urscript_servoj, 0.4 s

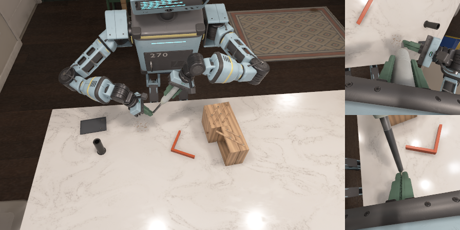R joints 74 53 -59 125 -93 68 -28, 395 -119 168, 0 60 -80, 100 0 0, 2. L joints 104 29 -68 118 -88 76 -91, 396 -15 306, 1 -54 -84, 1 -84 54, 32. Torso joints 439. Base. Camera 1159 -60 1166, -60 4 -80, 8 100 -1
servoj([1.2830, 0.9237, -1.0242, 2.1776, -1.6229, 1.1925, -0.4969]) # right
rq_move(251) # right
servoj([1.8236, 0.5010, -1.1949, 2.0662, -1.5356, 1.3272, -1.5835]) # left
rq_move(180) # left
set_torso([0.439])
set_base([0.000, 0.000, 0.0000])

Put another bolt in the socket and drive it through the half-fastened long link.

servoj([1.1830, 0.9688, -0.9658, 2.1541, -1.5077, 1.0469, -0.6439]) # right
rq_move(255) # right
servoj([1.8207, 0.4999, -1.1975, 2.0662, -1.5367, 1.3256, -1.5841]) # left
rq_move(252) # left
set_base([0.000, 0.000, -0.0001])
